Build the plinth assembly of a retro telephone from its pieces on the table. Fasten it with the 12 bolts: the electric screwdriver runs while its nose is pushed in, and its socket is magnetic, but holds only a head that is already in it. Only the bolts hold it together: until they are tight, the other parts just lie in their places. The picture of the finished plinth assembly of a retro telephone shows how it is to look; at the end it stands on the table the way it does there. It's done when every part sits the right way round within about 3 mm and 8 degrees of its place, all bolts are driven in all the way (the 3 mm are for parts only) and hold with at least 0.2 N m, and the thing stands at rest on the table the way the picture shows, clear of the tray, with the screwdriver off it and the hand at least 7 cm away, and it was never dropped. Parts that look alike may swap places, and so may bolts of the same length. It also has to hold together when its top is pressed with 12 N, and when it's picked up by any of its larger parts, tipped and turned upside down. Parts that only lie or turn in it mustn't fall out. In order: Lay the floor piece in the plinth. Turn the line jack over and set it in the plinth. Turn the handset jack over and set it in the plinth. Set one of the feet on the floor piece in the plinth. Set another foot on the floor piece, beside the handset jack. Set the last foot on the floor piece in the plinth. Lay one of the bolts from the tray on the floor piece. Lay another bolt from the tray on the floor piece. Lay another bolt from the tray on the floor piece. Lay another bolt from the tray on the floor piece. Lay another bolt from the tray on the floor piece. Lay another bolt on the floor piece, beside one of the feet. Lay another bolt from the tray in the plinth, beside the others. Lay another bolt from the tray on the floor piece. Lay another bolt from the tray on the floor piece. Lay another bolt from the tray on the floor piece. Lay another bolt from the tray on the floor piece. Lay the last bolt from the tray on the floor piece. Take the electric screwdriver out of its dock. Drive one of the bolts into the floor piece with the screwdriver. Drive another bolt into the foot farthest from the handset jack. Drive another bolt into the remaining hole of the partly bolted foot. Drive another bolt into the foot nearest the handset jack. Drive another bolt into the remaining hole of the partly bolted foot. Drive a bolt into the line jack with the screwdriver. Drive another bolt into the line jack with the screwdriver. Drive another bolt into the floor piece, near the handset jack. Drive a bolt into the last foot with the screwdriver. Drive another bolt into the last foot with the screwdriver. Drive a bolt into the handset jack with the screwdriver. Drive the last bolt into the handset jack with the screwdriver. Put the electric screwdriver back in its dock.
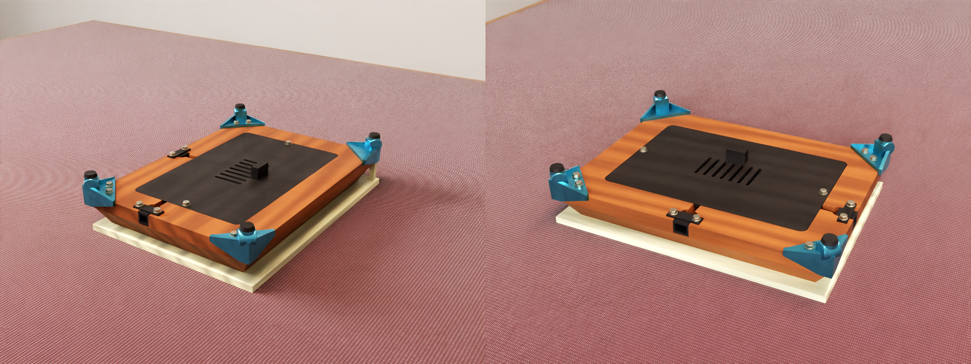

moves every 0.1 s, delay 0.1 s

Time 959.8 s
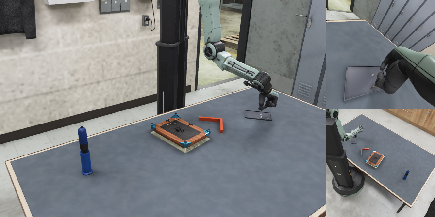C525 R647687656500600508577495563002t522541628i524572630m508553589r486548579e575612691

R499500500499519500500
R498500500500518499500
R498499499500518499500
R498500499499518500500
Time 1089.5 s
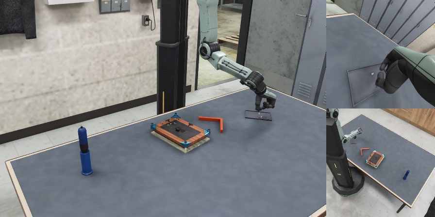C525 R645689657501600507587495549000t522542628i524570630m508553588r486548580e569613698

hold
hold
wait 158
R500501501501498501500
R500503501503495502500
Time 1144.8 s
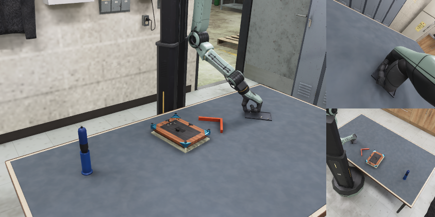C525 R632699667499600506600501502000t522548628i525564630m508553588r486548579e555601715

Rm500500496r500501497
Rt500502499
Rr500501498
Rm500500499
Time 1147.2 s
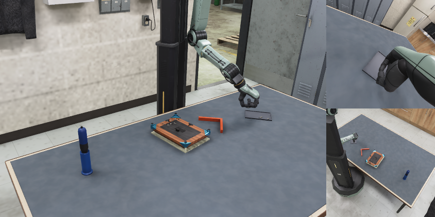C525 R624686657501600506599500486000t522548628i525563630m508553583r486550574e553600722

R487490454499512501500r500499501
R491492454500511501500
R494493455500510501500
R496493454499510501500m500500501
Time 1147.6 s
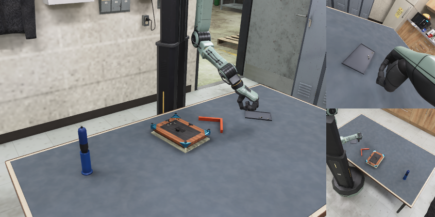C525 R619682637502600506595499469000t522548629i525563630m508553583r486549575e558601717

R497493454499511501500
R497493453499511500500
R495494453499510500500
R493494453499511500500t501501499
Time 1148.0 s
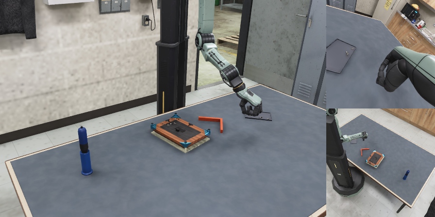C525 R618679617503600505589499454000t522548629i525563630m508553584r486549575e563602704

R491494454499512500500
R488494455499512500500i500499500
R484494457499513500500
R478493460499515500500
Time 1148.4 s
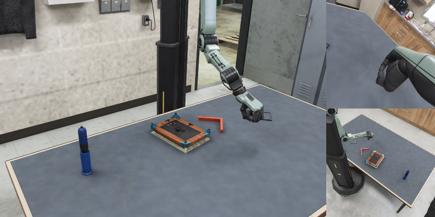C525 R613676596504600504579499439000t523548629i525563630m508553584r486549575e566601691

R470494469499516500500
R464495480498516500500
R459495493498516501500
R456496504499516501500
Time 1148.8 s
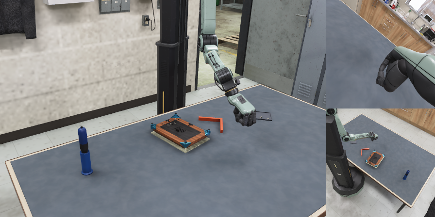C525 R599674584506600501562498422000t523548629i525563630m508553584r486549575e565600686

R456498512499514500500
R457499517499512500500
R459499520500512501500
R460499522500511501500
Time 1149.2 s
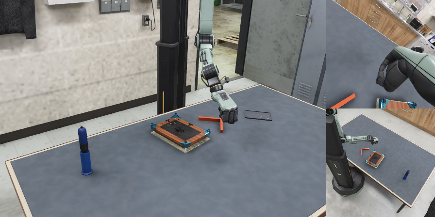C525 R580673589506600499544496410000t523548629i525563630m508553584r486549575e562601696

R459500524500510501500
R458500524500510501500
R457501524500511501500
R457502524500511500500
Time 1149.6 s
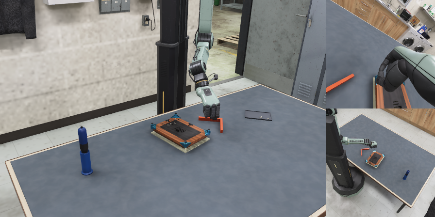C525 R562672598506600497529496404000t523548629i525563631m508553584r486549575e562602707

R458503523500511500500
R458503522500511501500
R457505521501512501500t500502499
R456507516501513501500
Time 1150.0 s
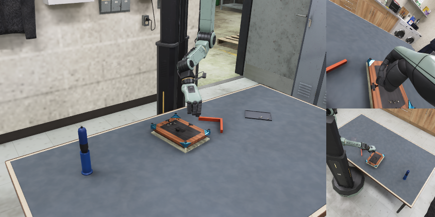C525 R543674607507600496512495401000t523548629i525563631m508553584r486549575e566602714

R458511508500513501500
R462515501500513501500
R475518497501510501500
R488517497501505501500
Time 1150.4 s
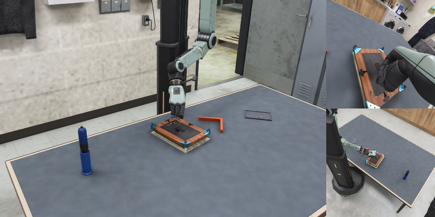C525 R525679610506600495493495400000t523548629i525563631m508553584r486549575e566602712

R496510499
hold
hold
hold
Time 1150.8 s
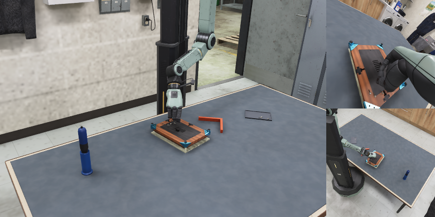C525 R523683609506600495490496401000t523548629i525563631m508553584r486549575e564602709

hold
hold
hold
hold
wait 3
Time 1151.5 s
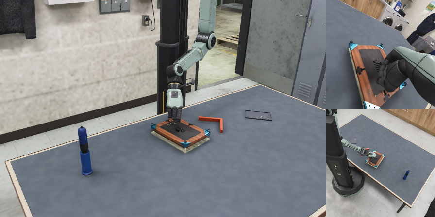C525 R523683609505600495490496401000t523548629i525563631m508553584r486549575e564602710

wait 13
Rt500501499
hold
hold
hold
hold
hold
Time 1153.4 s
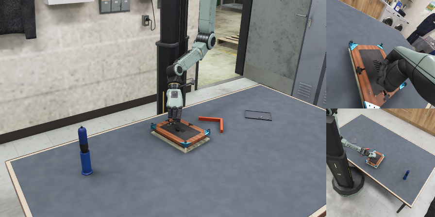C525 R523683609505600495490496401000t522548628i525563631m508553584r486549575e564602710

Rt500501500
hold
Ri500499499
R500503500
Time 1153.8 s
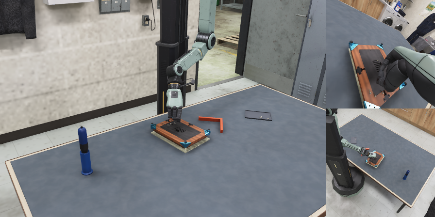C525 R523683609505600495490496401000t522548629i525563631m508553584r486549575e564602710

R500511500
R499516500
R500514500
R500508499
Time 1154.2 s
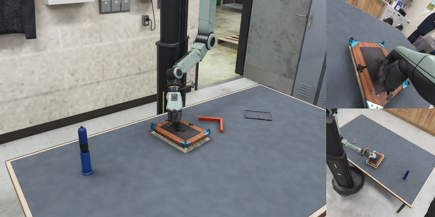C525 R523688609505600495490496401000t522548629i525563630m508553584r486549575e564602708

R500505499
R500504499
hold
hold
